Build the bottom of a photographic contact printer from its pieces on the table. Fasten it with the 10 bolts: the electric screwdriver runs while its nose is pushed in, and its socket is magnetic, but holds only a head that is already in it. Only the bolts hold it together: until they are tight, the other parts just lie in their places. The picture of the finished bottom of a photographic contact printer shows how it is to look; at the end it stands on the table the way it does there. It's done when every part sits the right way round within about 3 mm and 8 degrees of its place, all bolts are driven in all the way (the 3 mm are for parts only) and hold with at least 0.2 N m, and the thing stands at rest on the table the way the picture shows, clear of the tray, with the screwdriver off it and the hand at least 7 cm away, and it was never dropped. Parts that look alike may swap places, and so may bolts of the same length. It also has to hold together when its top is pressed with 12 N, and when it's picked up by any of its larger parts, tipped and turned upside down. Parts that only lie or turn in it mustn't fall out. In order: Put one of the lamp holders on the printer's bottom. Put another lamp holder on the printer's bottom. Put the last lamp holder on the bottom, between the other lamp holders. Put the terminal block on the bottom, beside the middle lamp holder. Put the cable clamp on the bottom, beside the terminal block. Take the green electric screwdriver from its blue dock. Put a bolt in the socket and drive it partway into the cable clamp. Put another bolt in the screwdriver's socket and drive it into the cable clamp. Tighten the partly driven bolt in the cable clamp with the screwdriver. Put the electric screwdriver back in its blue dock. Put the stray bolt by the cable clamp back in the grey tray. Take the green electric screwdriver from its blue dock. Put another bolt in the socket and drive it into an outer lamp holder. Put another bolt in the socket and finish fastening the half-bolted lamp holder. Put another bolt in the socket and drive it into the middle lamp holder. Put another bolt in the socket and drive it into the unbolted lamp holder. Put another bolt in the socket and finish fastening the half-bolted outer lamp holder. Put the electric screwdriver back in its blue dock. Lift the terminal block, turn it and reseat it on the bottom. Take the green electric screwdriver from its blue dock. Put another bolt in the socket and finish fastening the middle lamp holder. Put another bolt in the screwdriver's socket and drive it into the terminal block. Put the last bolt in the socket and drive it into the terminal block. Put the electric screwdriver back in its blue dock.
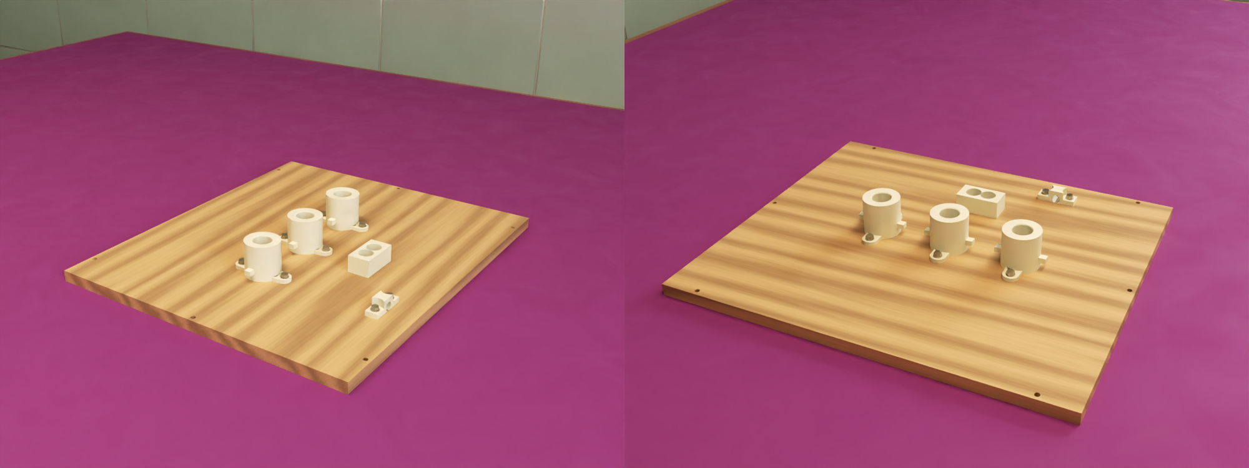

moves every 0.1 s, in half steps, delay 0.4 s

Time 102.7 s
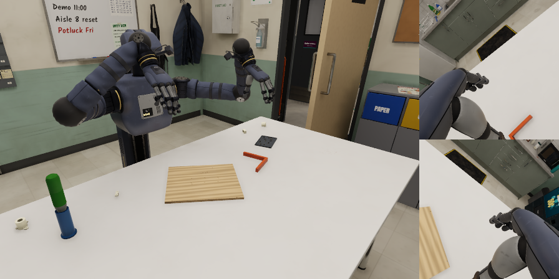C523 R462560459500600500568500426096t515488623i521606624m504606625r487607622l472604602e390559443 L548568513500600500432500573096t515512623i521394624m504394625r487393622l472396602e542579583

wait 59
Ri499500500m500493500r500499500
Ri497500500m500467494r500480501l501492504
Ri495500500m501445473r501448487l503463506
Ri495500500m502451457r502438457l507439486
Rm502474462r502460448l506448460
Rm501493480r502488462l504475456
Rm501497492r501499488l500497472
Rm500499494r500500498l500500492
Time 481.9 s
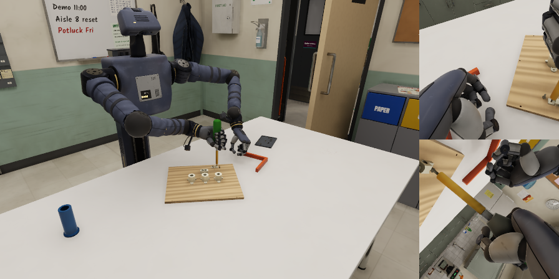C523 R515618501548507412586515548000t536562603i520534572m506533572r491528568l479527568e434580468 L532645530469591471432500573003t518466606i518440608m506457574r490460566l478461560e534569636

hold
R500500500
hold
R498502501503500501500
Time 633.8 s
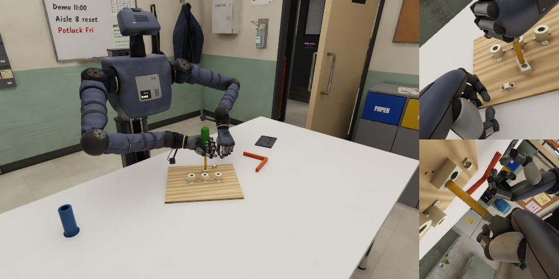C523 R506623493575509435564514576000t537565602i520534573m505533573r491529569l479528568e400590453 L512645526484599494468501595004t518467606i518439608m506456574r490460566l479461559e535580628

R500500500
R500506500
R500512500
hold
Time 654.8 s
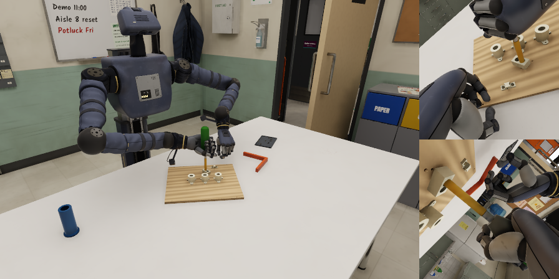C523 R506622494580508440558515580000t537565602i519535573m505533573r491529569l479528568e398588451 L512645526484599494468500595004t518467606i518439608m506456574r490460566l479461559e535580628

hold
hold
hold
Rl499513478
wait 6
Rr498513480
Rl498513479
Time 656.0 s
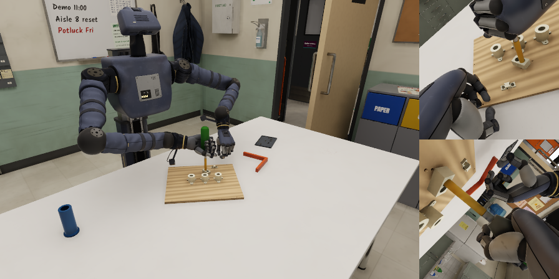C523 R506622494580508440558515580000t537565602i519535573m505533573r491529569l479528568e398588451 L512645526484599494468500595004t518467606i518439608m506456574r490460566l479461559e535580628

hold
hold
hold
hold
hold
Ri503511482
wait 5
Rr499514481
Ri502511482
R499502503501496502500
R500502504501492502500
R498502505501490502500
R500502504501490502500l499513478
R500502504501490502500
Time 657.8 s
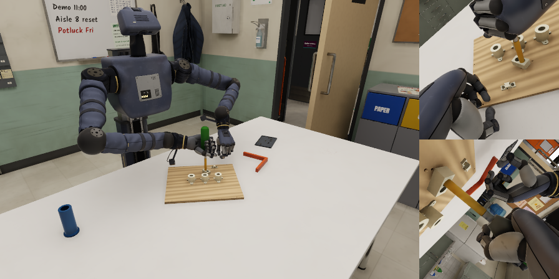C523 R506622494580508441558515580000t537565602i520534573m505533573r491529569l479528568e398588451 L512645526484599494468500595004t518467606i518439608m506456574r490460566l479461559e535580628

R498500505500490500500
R498500505500490500500
R500502504501490502500
R500502504501490502500
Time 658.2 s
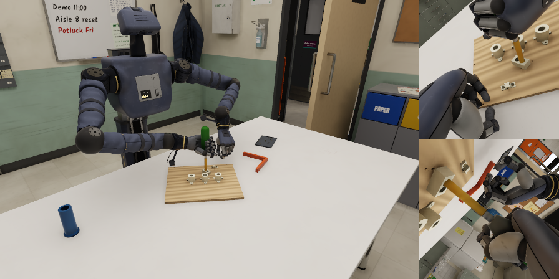C523 R507622495584508446552515584000t537565602i519534573m505533573r491529569l479528568e397587451 L512645526484599494468501595004t518467606i518439608m506456574r490460566l479461559e535580628

R500502504501490502500
R500502504501490502500
R498502505500490500500
R498502505500490500500
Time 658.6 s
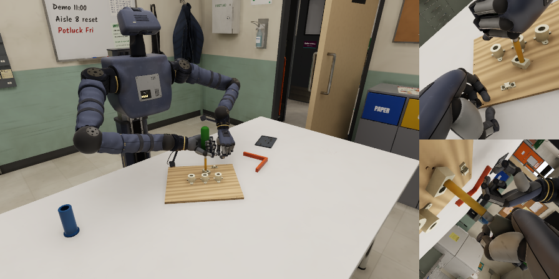C523 R508622495588508452546515587000t537565602i519534573m505533573r491529569l479528568e396587450 L512645526484599494468501595004t518467606i518439608m506456574r490460566l479461559e535580628

R500502504501490502500
R500502504501490502500e498494496
R500502504500490500500l498513479
R500502504500492500500t497505498
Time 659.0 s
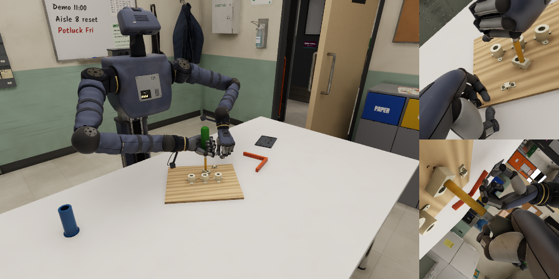C523 R508622497591508459540515591000t537565602i519534573m505533573r491529569l479528568e395587450 L512645526484599494468501595004t518467606i518439608m506456574r490460566l479461559e535580628

R499502503500492500500
R498502505500490500500r498513481
R497502504500492500500t497505497
hold
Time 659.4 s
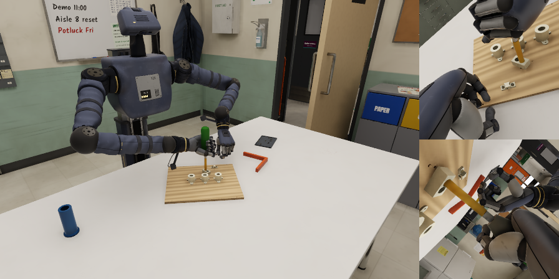C523 R509622498594508466533515593000t537565602i519534573m505533573r491529569l479528568e394587450 L512645526484599494468500595004t518467606i518439608m506456574r490460566l479461559e535580628

R498502501
hold
hold
hold
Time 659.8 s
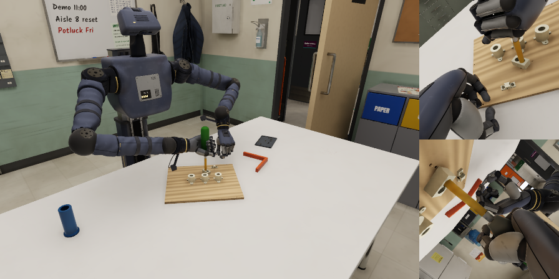C523 R509622498595508471528515595000t537565602i519535573m505533573r491528569l479528568e392588450 L512645526484599494468501595004t518467606i518439608m506456574r490460566l479461559e535580628

hold
Rt497505497l499513478
hold
hold
hold
Rr499514481
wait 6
Rm501509483
hold
hold
Rm500509483
hold
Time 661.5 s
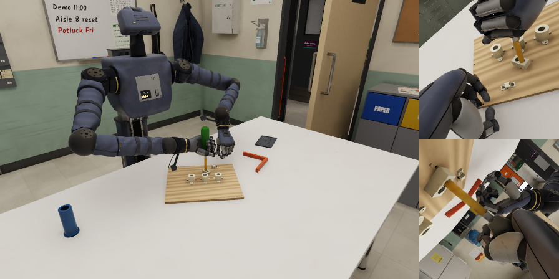C523 R509622498595508471527515595000t536565602i519535573m506533573r491529569l479528568e392589450 L512645526484599494468501595004t518467606i518439608m506456574r490460566l479461559e535580628

Ri503511482
hold
Rl498513479
hold
Rt498505497
hold
Rr498514481
hold
Rl499513479
Rm499509483
hold
Ri502511482
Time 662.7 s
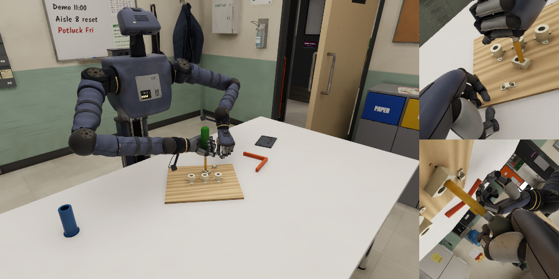C523 R509622498595508471527515595000t537565602i520535573m505533573r491529569l479528568e392589450 L512645526484599494468501595004t518467606i518439608m506456574r490460566l479461559e535580628

Rm500509483
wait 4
R498502501501500502500
R499502498502500504500
R501502497505500504500t497505497
R502502495506500503500
R500500496506500503500
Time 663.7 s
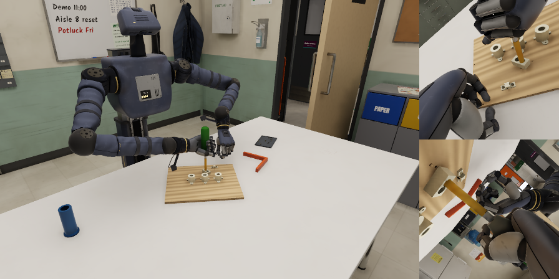C523 R509622498595508471527515595000t537565602i520534573m505533573r491529569l479528568e392589450 L512645526484599494468501595004t518467606i518439608m506456574r490460566l479461559e535580628

R497500495507500501500l498513479
R497500495
R500500496505500504500t497504498
R504500498504500507500
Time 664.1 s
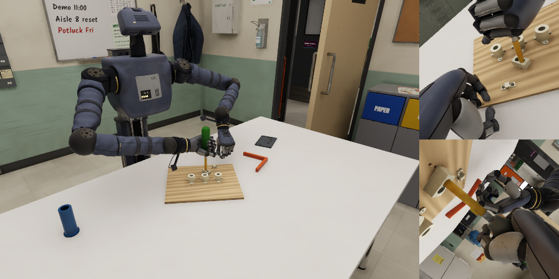C523 R509623498595510472527513595000t537565601i520534573m505533573r491529569l479528568e392588450 L512645526484599494468501595004t518467606i518439608m506456574r490460566l479461559e535580628

R504500500501500506500
R502498504498500505500
R501496506497500504500
R500494504498500501500l499513478
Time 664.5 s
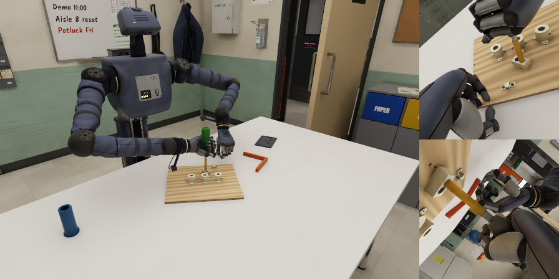C523 R509623497595511472527511596000t537565601i519535573m505533573r491529569l479528568e391590450 L512645526484599494468501595004t518467606i518439608m506456574r490460566l479461559e535580628

R497494504497500499500
R495494503499500498500m500509483
R495492498501500497500
R495494496504500500500
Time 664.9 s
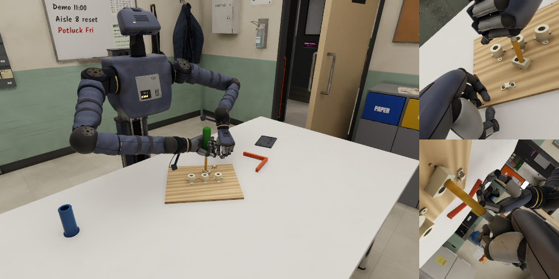C523 R510623498595512471527513595000t537565602i519535573m505533573r491529569l479528568e393586449 L512645526484599494468500595004t518467606i518439608m506456574r490460566l479461559e535580628

R498496492505500502500
R501498493506500503500
R503498494505500506500
R505498497502500508500
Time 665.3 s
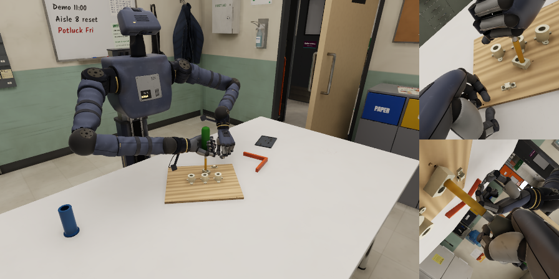C523 R509622498595510471527513595000t537565602i519535573m506533572r491529569l479528568e391589450 L512645526484599494468500595004t518467606i518439608m506456574r490460566l479461559e535580628

R505500502499500507500r499514481
R505498504497500506500
R501498506496500505500
R498496505496500502500
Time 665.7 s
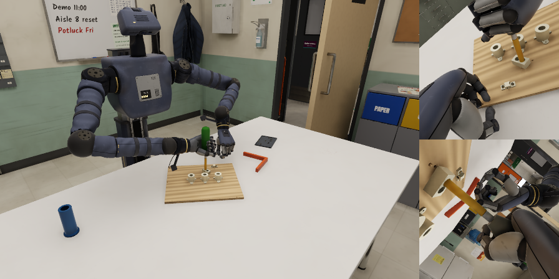C523 R509622497595512472527510596000t537565602i519535573m506533572r491529569l479528568e390590450 L512645526484599494468501595004t518467606i518439608m506456574r490460566l479461559e535580628

R493496504497498499500
R492494502499498498500
R493494499502500499500
R496496497504500500500
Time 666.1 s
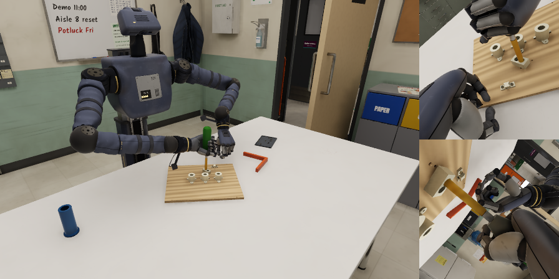C523 R510622498595513471527513595000t537565602i520535573m506533572r492529569l479528568e394586449 L512645526484599494468500595004t518467606i518439608m506456574r490460566l479461559e535580628

R497498495505500502500
R499500494505500504500r498514481
R503500494504500507500
R505502497502500508500
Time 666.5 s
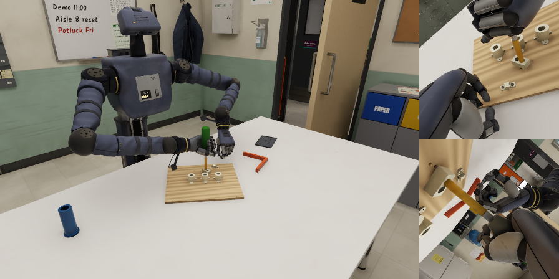C523 R509622498595509471527513595000t537565602i520535573m506533572r492529569l479528568e391588450 L512645526484599494468500595004t518467606i518439608m506456574r490460566l479461559e535580628

R504500500499500507500
R501498502
R497496504498500501500
R496496502l498513478
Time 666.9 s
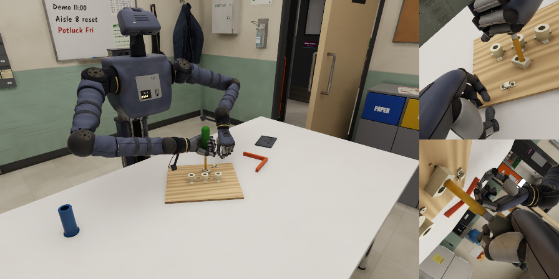C523 R509622497595511472527510596000t537565602i519535573m506533572r491529569l479528568e391589450 L512645526484599494468501595004t518467606i518439608m506456574r490460566l479461559e535580628

R496496502
hold
hold
hold
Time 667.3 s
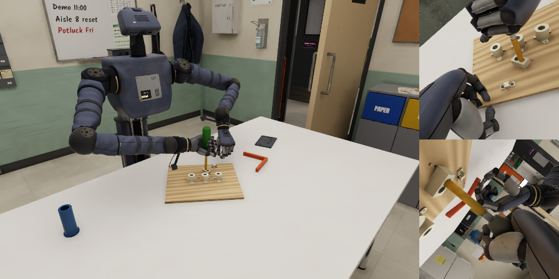C523 R510622497595512471528512595000t537565602i519535573m506533572r491529569l479528568e392588450 L512645526484599494468500595004t518467606i518439608m506456574r490460566l479461559e535580628

Rt497505498
hold
hold
hold
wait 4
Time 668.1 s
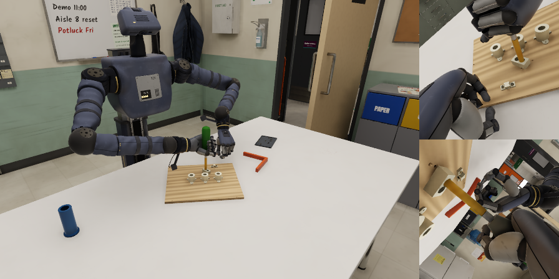C523 R509622497595511471528512595000t537565602i519535573m506533572r491529569l479528568e392588450 L512645526484599494468500595004t518467606i518439608m506456574r490460566l479461559e535580628

Rt498505497
hold
hold
Rt497505496
hold
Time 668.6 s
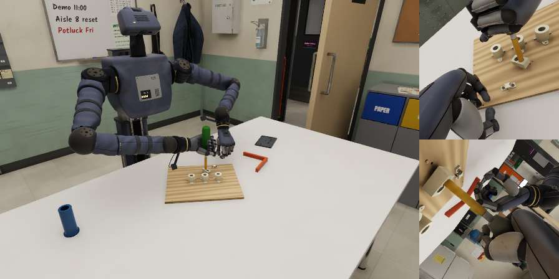C523 R509621497595511471528512595000t537565602i519535573m506533572r491529569l479528568e392587450 L512645526484599494468501595004t518467606i518439608m506456574r490460566l479461559e535580628

Rt497505497
Rl499513478
hold
hold
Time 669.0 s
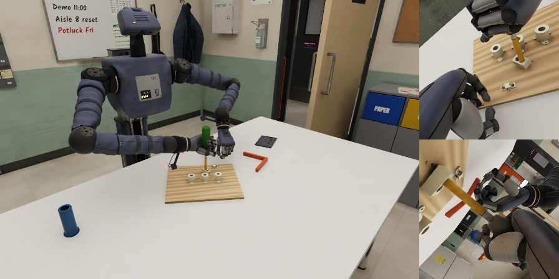C523 R509622497595512471527512595000t537565601i519535573m506533572r491529569l479528568e392587449 L512645526484599494468501595004t518467606i518439608m506456574r490460566l479461559e535580628

hold
hold
hold
hold
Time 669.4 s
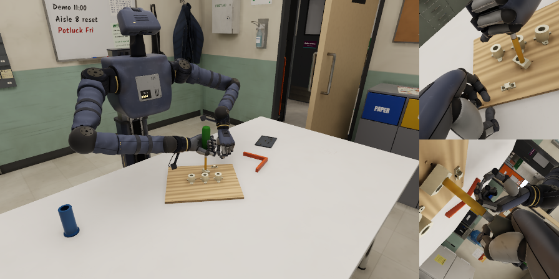C523 R509622497595512471527512595000t537565601i519535573m505533572r491529569l479528568e393586449 L512645526484599494468501595004t518467606i518439608m506456574r490460566l479461559e535580628

hold
hold
hold
Rl498513478
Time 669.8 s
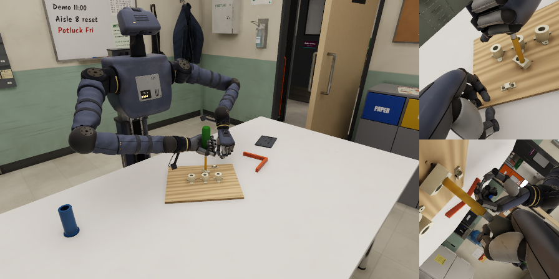C523 R509622497595512471527512595000t537565601i519535573m505533572r491529569l479528568e393586449 L512645526484599494468501595004t518467606i518439608m506456574r490460566l479461559e535580628

hold
hold
hold
hold
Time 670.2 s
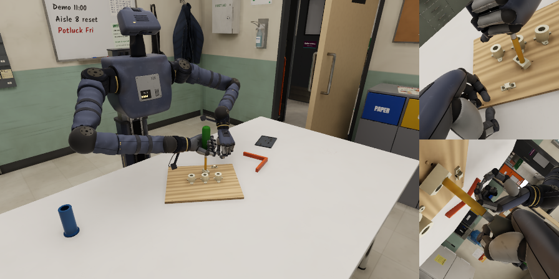C523 R509622497595512471527512595000t537565601i519535573m505533572r491529569l479528568e393586449 L512645526484599494468501595004t518467606i518439608m506456574r490460566l479461559e535580628

Rt497504498
hold
Rl499513478
hold
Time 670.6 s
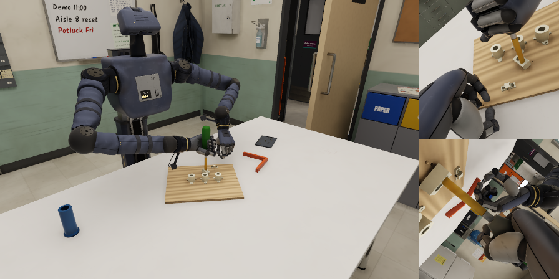C523 R509622497595512471527512595000t537565601i519535573m505533572r491528569l479528568e393586449 L512645526484599494468501595004t518467606i518439608m506456574r490460566l479461559e535580628

hold
R499500498500502500500
hold
R499498498500502500500
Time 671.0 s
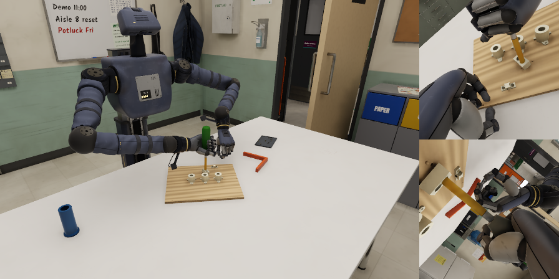C523 R509622497595512471527512595000t536565601i519535573m505533572r491529569l479528568e393586449 L512645526484599494468501595004t518467606i518439608m506456574r490460566l479461559e535580628

R499498498501504502500
hold
R498500501500502500500
R498500501500502500500
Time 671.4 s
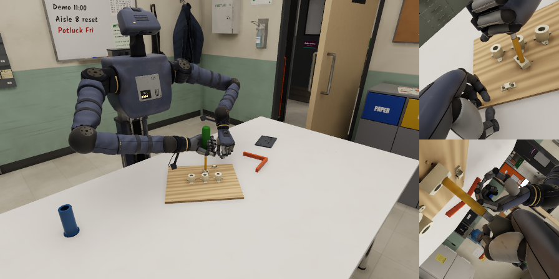C523 R509622497595512470528512595000t536565602i519535573m505533572r491528569l479528568e393586449 L512645526484599494468501595004t518467606i518439608m506456574r490460566l479461559e535580628

R499498498501504502500
hold
R500500500500502500500t498505498
R499500498500504500500
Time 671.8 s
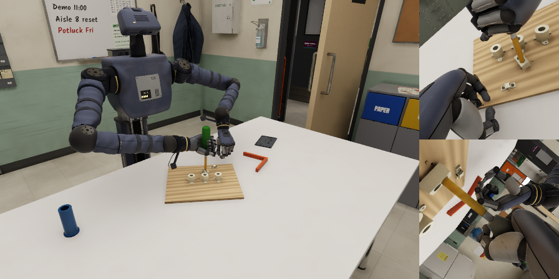C523 R509622497594512468530512594000t536565602i519535573m505533572r491528569l479528568e393585449 L512645526484599494468501595004t518467606i518439608m506456574r490460566l479461559e535580628

hold
R497498499501502502500
R497498499501502502500
R499498498501504502500
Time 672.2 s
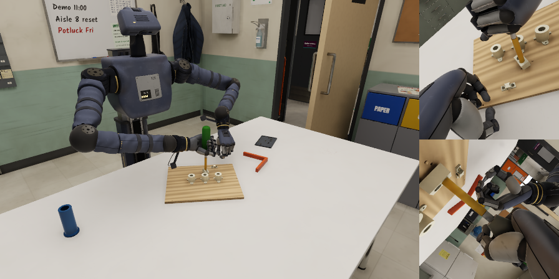C523 R509622497593512466532512594000t537565602i519535573m505533572r491528569l479528568e394585449 L512645526484599494468501595004t518467606i518439608m506456574r490460566l479461559e535580628

Rl498513478
R500498500501502502500
R500498500498504501500e512486496
Rt497505496
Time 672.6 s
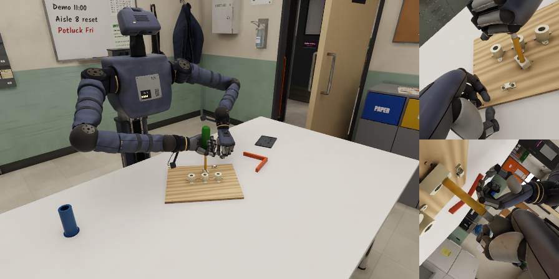C523 R509622496593512464534512593000t537565602i519535573m505533572r491528569l479528568e394584449 L512645526484599494468501595004t518467606i518439608m506456574r490460566l479461559e535580628

R498500501501502502500
R497500499501502502500
R497500499501504502500
R499498498l499513478
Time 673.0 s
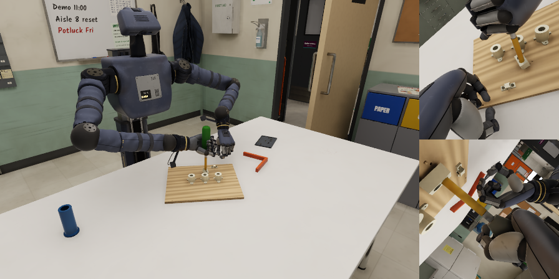C523 R509621496592512462537513592000t537565602i519535573m505533572r491528569l479528568e395583448 L512645526484599494468500595004t518467606i518439608m506456574r490460566l479461559e535580628

hold
Rt497504498
hold
hold
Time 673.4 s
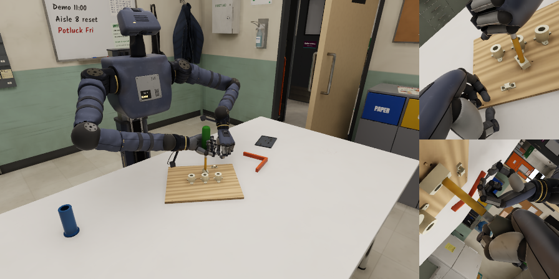C523 R509622496591513460539513591000t537566601i519535573m505533572r491528569l479528568e396583448 L512645526484599494468501595004t518467606i518439608m506456574r490460566l479461559e535580628

hold
Ri503511482
Rt498504499
hold
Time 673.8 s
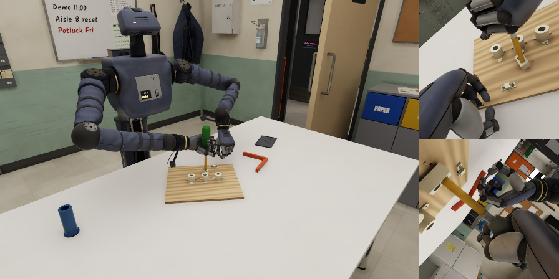C523 R509621496591512460539513591000t536566601i519535573m505533572r491528569l479528568e396582448 L512645526484599494468501595004t518467606i518439608m506456574r490460566l479461559e535580628

hold
hold
Rt497505497
hold
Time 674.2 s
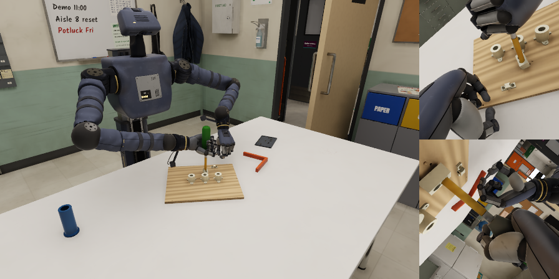C523 R509621496591512460539513591000t537565602i520535573m505533572r491528569l479528568e396582448 L512645526484599494468501595004t518467606i518439608m506456574r490460566l479461559e535580628

hold
hold
hold
Rt497505497
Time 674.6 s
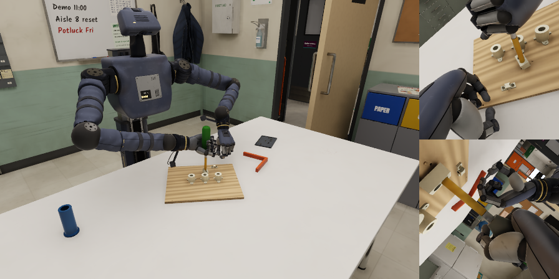C523 R509622496591512460539513591000t537565602i520535573m506533572r491528569l479528568e396582448 L512645526484599494468500595004t518467606i518439608m506456574r490460566l479461559e535580628

hold
hold
hold
hold
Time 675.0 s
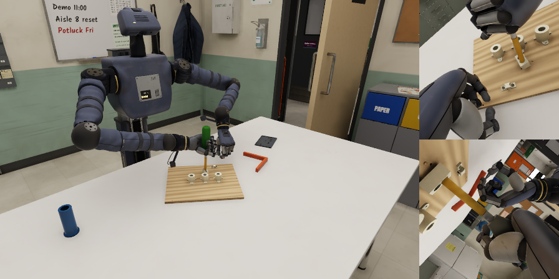C523 R509621496591512460539513591000t537565602i520535573m506533572r491528569l479528568e396582448 L512645526484599494468501595004t518467606i518439608m506456574r490460566l479461559e535580628

hold
Ri502511482
hold
Rl498513478
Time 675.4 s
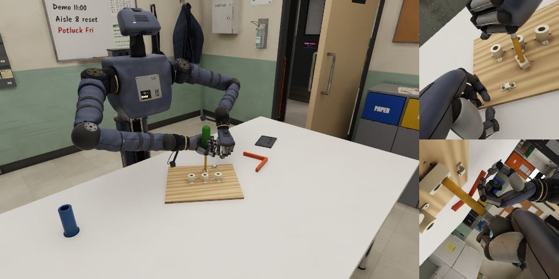C523 R509621496591512460539513591000t537565602i520535573m506533572r491528569l479528568e396582448 L512645526484599494468501595004t518467606i518439608m506456574r490460566l479461559e535580628

hold
hold
hold
hold
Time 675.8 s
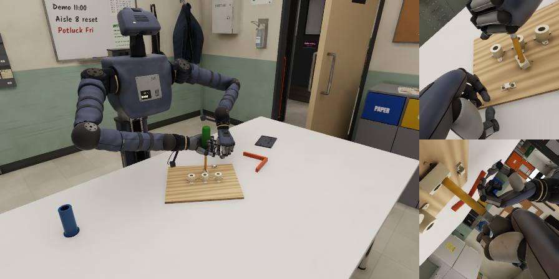C523 R509621496591513460539513591000t537565602i520535573m506533572r491528569l479528568e396582448 L512645526484599494468501595004t518467606i518439608m506456574r490460566l479461559e535580628

hold
Rm499509484
Rl499513478
Rt497505497
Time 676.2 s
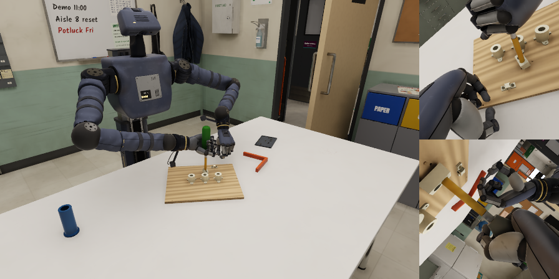C523 R509621496591512460539513591000t537565602i520535573m506533572r491528569l479528568e396582448 L512645526484599494468501595004t518467606i518439608m506456574r490460566l479461559e535580628

hold
hold
hold
Rm500509484
